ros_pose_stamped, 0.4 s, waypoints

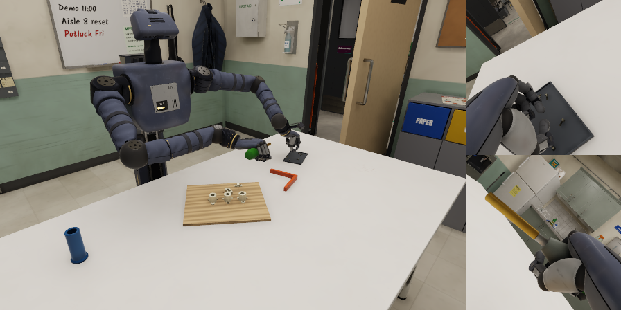R 583 130 163, 58 16 -80, 66 49 57, 0, tips 36 62 103, 19 35 72, 5 33 72, -9 28 69, -21 28 67. L 435 538 47, 16 9 -98, 18 -98 -7, 3, tips 17 -34 106, 18 -60 108, 6 -44 74, -10 -40 66, -22 -39 60. Camera 1186 -616 624, -66 63 -41, 69 73 0
right_pose: {position: {x: 0.5830, y: 0.1300, z: 0.1630}, orientation: {x: 0.455, y: 0.832, z: 0.221, w: 0.227}}
right_gripper: {position: 0.0000}
right_thumb: {thumb_x: 0.0359, thumb_y: 0.0624, thumb_z: 0.1031}
right_index: {index_x: 0.0194, index_y: 0.0346, index_z: 0.0724}
right_middle: {middle_x: 0.0055, middle_y: 0.0328, middle_z: 0.0724}
right_ring: {ring_x: -0.0087, ring_y: 0.0284, ring_z: 0.0689}
right_little: {little_x: -0.0209, little_y: 0.0276, little_z: 0.0675}
left_pose: {position: {x: 0.4353, y: 0.5377, z: 0.0470}, orientation: {x: -0.992, y: -0.088, z: -0.082, w: 0.040}}
left_gripper: {position: 0.0028}
left_thumb: {thumb_x: 0.0171, thumb_y: -0.0340, thumb_z: 0.1063}
left_index: {index_x: 0.0183, index_y: -0.0599, index_z: 0.1078}
left_middle: {middle_x: 0.0060, middle_y: -0.0437, middle_z: 0.0739}
left_ring: {ring_x: -0.0101, ring_y: -0.0403, ring_z: 0.0657}
left_little: {little_x: -0.0215, little_y: -0.0389, little_z: 0.0597}

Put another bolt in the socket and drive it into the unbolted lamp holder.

right_pose: {position: {x: 0.5824, y: 0.1299, z: 0.1641}, orientation: {x: 0.455, y: 0.833, z: 0.219, w: 0.226}}
right_thumb: {thumb_x: 0.0344, thumb_y: 0.0657, thumb_z: 0.1020}
right_index: {index_x: 0.0207, index_y: 0.0455, index_z: 0.0554}
right_middle: {middle_x: 0.0045, middle_y: 0.0428, middle_z: 0.0564}
right_ring: {ring_x: -0.0100, ring_y: 0.0424, ring_z: 0.0503}
right_little: {little_x: -0.0221, little_y: 0.0407, little_z: 0.0446}
left_pose: {position: {x: 0.4467, y: 0.5420, z: 0.0091}, orientation: {x: -0.993, y: -0.072, z: -0.084, w: 0.040}}
left_gripper: {position: 0.0029}
left_thumb: {thumb_x: 0.0170, thumb_y: -0.0339, thumb_z: 0.1064}
left_index: {index_x: 0.0180, index_y: -0.0589, index_z: 0.1078}
left_middle: {middle_x: 0.0059, middle_y: -0.0439, middle_z: 0.0741}
left_ring: {ring_x: -0.0102, ring_y: -0.0405, ring_z: 0.0657}
left_little: {little_x: -0.0213, little_y: -0.0389, little_z: 0.0597}
